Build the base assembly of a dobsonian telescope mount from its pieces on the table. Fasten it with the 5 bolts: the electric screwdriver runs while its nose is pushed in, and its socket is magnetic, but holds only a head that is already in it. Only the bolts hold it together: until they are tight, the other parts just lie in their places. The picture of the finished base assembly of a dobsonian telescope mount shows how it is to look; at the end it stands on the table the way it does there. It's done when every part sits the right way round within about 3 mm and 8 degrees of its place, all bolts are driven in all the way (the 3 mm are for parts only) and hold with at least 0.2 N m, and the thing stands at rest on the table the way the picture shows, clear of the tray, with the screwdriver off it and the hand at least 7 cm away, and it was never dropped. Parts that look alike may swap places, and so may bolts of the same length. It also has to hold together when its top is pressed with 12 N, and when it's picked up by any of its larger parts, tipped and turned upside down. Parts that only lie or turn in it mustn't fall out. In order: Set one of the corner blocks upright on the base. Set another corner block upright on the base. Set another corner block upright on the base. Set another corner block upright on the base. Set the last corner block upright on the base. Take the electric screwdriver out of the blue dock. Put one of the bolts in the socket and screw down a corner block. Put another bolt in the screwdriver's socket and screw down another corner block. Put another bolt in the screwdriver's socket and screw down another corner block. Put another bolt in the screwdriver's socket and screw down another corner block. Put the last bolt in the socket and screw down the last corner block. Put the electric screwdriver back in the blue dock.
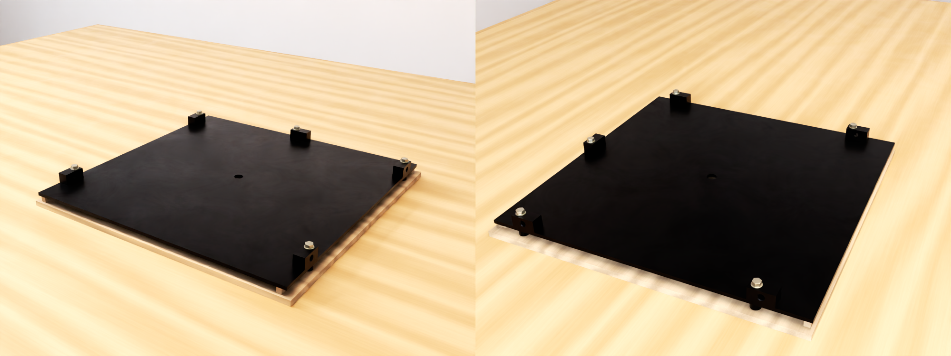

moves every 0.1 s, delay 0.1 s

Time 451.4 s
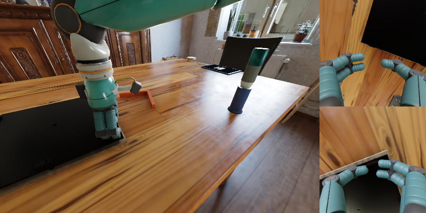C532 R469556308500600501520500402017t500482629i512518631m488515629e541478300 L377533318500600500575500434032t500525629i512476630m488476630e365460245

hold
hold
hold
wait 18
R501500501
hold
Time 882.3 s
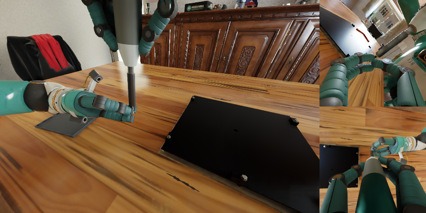C533 R489500297487599504407486535023t500478645i512519646m488517646e569462300 L487532296597503476486427433000t500506629i512495631m488496629e386504255

R499499500498518499500
R499499499498518499500
R499499499498518500500
R499500500498517500500
R499500500498518500500
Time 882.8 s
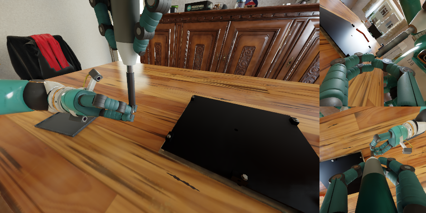C533 R489500297490599505425489566023t500478645i512519646m488518646e567460301 L487531296597503476486427433000t500506629i512495631m488496629e386504256

R499500500498518499500
R496500500498512496500e490490500
R493500501498507494500e485481500
R495499501498503495500
R499499500499501498500
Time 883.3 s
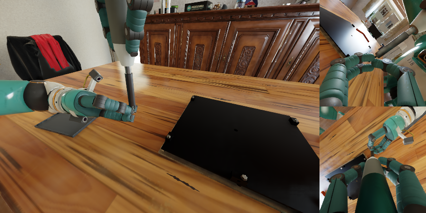C533 R487500298496600504444495583023t500478645i512519646m488518646e562456301 L487532297597503476486427433000t500506629i512495631m488496629e386504255

R501498500
R501498500
R500498500
hold
hold
hold
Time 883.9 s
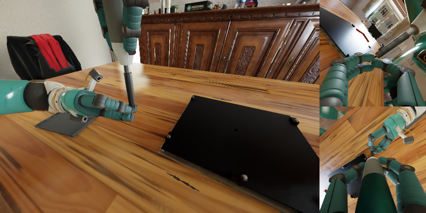C533 R487500298498600503445496583024t500478645i512520646m488518646e561455301 L487532297597503476486427433000t500506629i512495631m488496629e386504256

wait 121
Lt500498499i500502499
Lt500499500i500501500
Lt500501500i500499500m500499500
Lt500502500i500498500m500498500
Lt500504499i500496499m500496500
Lt500505500i500495500m500495500
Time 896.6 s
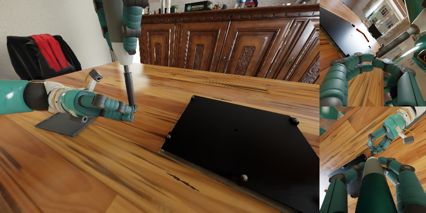C533 R487500298498600503445496583023t500478645i512520646m488518646e561455301 L487532297597504476486427433000t500507630i512494631m488495629e386504256

Lt500509501i500491500m500492501
Lt500507500i500493500
Lt500504500m500495501
hold
hold
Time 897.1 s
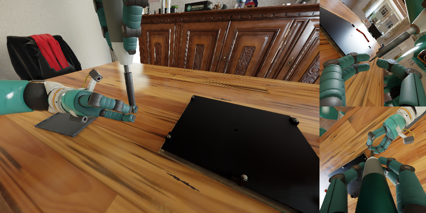C533 R487500298498600503445497583023t500478645i512519646m488518646e561455301 L487532297597503476486427433014t500516630i512485631m488486630e386504256

R500498500 L497501501
R500497500 L493501502
R500494500 L488501503
R500493500 L483502504
R500493500 L482503504
